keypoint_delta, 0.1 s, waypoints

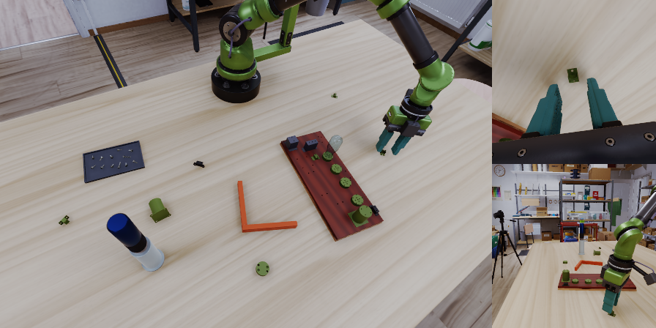R 454 554 455, -4 99 -17, 98 0 -19, 35. Camera 588, 6 83 56, 100 -7 0

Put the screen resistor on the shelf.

R500502499500500501500500503
